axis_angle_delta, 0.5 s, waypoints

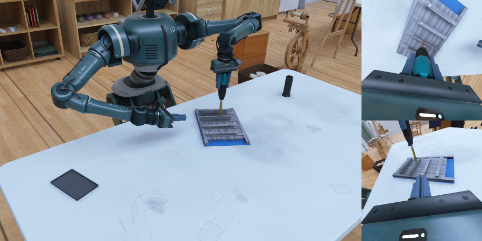R 384 -76 857, 17 95 -26, 98 -18 2, 2. L 389 146 953, 1 0 -100, -31 -95 0, 33. Base. Camera 1356 -873 1575, -67 54 -50, 62 79 3

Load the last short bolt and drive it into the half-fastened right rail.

right position: 0.0 0.0 0.0; gripper: 0.0
left position: 0.0 0.0 0.8; rotation: -0.31 0.95 0.03 0.3; gripper: 0.0
base: 0.0 0.0 0.0
